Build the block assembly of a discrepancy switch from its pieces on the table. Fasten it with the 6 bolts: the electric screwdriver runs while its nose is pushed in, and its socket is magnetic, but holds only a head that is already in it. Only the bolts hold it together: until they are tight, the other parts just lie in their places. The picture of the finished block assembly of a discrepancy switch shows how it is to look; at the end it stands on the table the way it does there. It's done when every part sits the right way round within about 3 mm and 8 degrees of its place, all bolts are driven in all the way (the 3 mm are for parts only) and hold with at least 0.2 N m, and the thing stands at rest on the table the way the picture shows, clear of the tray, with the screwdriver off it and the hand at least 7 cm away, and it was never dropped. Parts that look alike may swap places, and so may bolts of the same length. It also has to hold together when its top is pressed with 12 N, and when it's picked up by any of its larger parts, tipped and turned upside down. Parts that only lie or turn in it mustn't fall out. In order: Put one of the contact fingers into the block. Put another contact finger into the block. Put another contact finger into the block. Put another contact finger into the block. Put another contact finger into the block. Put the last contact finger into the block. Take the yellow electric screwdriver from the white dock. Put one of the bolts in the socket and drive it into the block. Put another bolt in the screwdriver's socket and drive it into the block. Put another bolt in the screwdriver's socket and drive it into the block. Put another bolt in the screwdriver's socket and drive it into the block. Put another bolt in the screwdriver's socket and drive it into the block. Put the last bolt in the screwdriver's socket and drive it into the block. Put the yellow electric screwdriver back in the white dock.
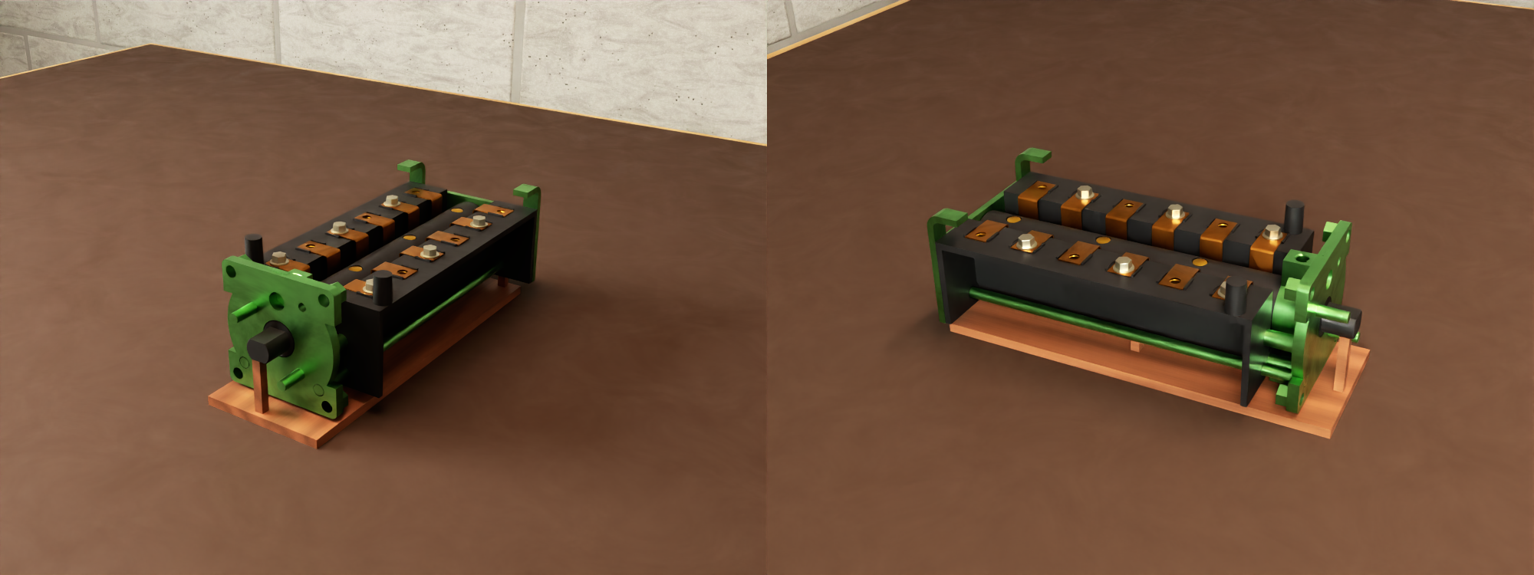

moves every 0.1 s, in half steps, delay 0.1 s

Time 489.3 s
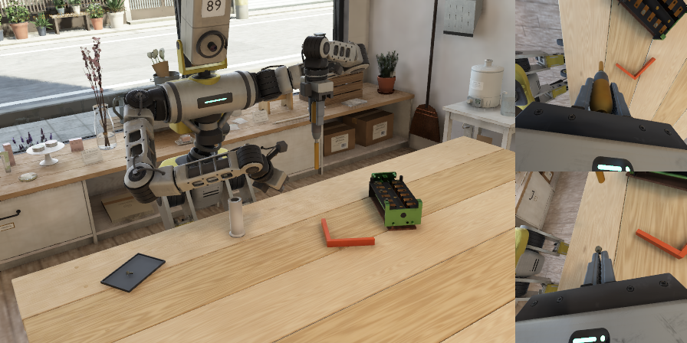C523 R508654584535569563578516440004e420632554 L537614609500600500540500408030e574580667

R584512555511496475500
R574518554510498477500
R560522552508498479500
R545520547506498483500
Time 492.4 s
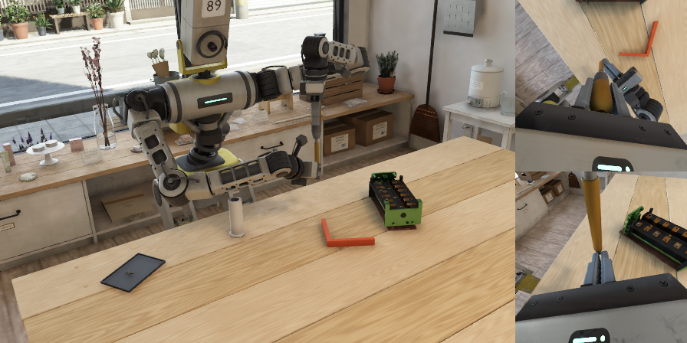C523 R538656607556548568582483445004e436642567 L537614609501600500481500402030e574582666

R500498500502500504500 L500498500500572502500
R498498500505500510500 L498500500500532502500
R496498502510500515500 L498500502502496502500
R496498502512500517500 L498500502502488502500
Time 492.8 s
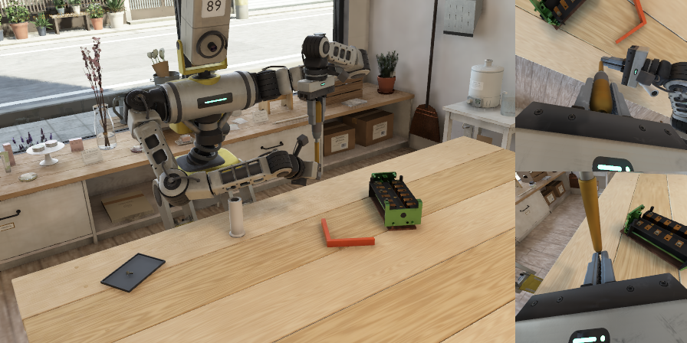C523 R537656607554549569582487445004e437642567 L537614609500600499428500431030e575584665

R496498502512500515500 L500498500502488502500
R498498500507500509500 L500498500500458502500
L500500498500422500500e498486504
R500500500 L500500498500404500500
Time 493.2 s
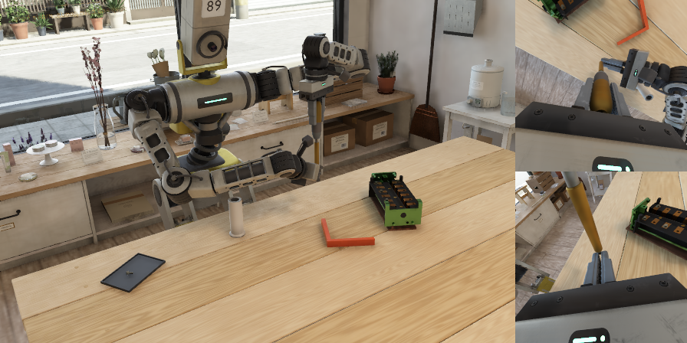C523 R537655608548549573583500445004e439640567 L537614609500600499442499419030e575583666

R500502502 L500500498502398500500
L500500500500398500500
R500502502 L500498500500404500500
L500496500500436500500
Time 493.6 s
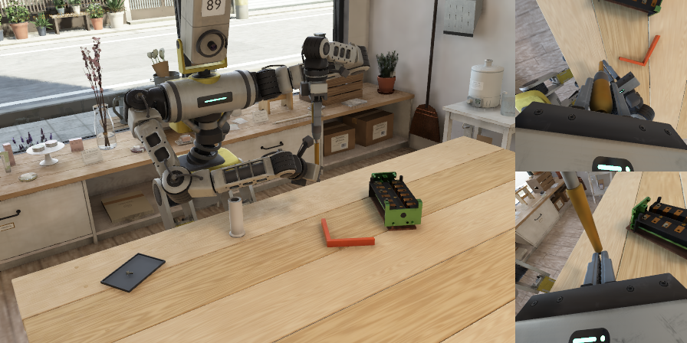C523 R537655608548549573583500445004e439640567 L537614609500600500512500401030e574581666

R500502500
hold
hold
hold
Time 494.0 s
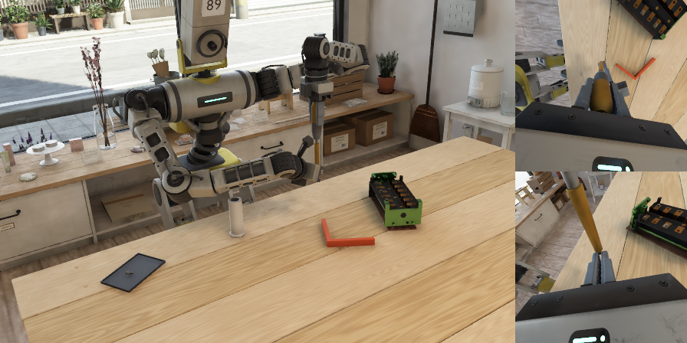C523 R537655608549548573583500445004e439640567 L537614609500600500539500408030e574580666

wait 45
R500502500500500500514
R500504500500500500508
hold
R493502491 L500498500500498500500
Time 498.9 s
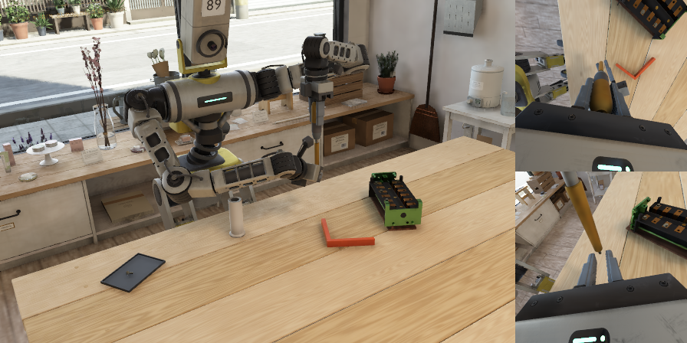C523 R537656608549548573583500445014e439640567 L537614608500600500539500408030e574580666

R481504474
R470498461503508512500
R461486458507518529500
R447478453511526543500 L512500497
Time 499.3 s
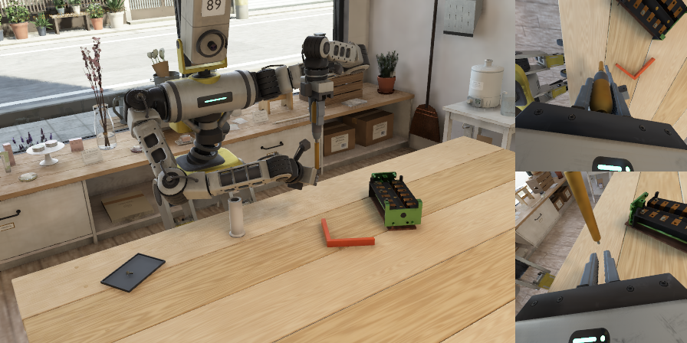C523 R533656603549549572582503443012e435640565 L537614608500600500540500408030e574580667

R430478449516534553500 L531504493
R420482444518540556500 L557504484
R418488444516542559500 L578504478
R416492445516544557500 L588502475e501506510
